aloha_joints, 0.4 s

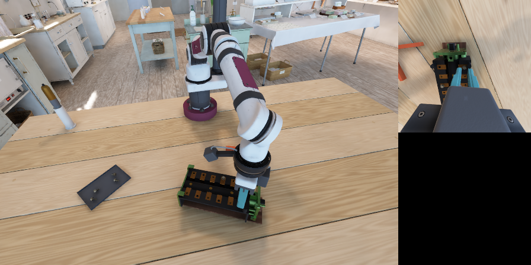R joints -1 61 48 -24 84 -82, 551 11 103, 0 0 -100, 85 -52 0, 15. Camera 762 -117 539, -74 10 -66, 17 98 -4
[-0.021, 1.063, 0.842, -0.427, 1.468, -1.427, 0.19]

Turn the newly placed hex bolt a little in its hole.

[-0.017, 1.073, 0.865, -0.412, 1.428, -1.459, 0.31]
